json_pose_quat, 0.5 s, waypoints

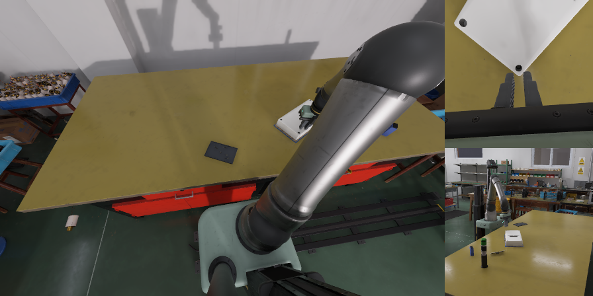R 415 -327 104, 13 -4 -99, -29 -96 0, 13. Base. Camera 2 139 642, 55 -9 -83, -16 -99 0
{"arm": {"position": [0.415, -0.327, 0.104], "rotation": [0.011, 0.987, -0.146, 0.066], "gripper": 0.013}, "base": [0.000, 0.000, 0.000]}

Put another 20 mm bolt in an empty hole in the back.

{"arm": {"position": [0.420, -0.275, 0.100], "rotation": [-0.001, 0.996, -0.090, -0.007]}}
